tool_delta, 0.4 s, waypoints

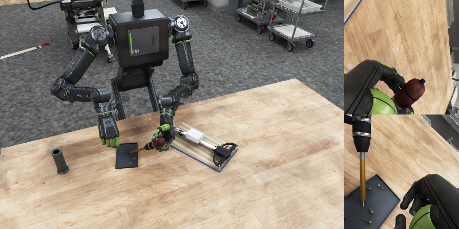R -238 833 841, 0 100 0, 38 0 -93, 2, tips 17 35 106, 18 59 108, 7 43 74, -10 40 66, -21 39 59. L -57 791 812, -60 -2 -80, -54 -73 42, 25, tips 16 -28 124, 23 -68 125, 6 -69 125, -10 -43 56, -22 -42 51. Base. Camera 907, 0 62 79, 100 -1 0

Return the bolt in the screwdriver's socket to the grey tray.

R500500500500500500501t500500500i500500500m500500500r500500500l500500500 L500500500500500500486t501475491i499513496m499513495r499500500l501501501 B500500500
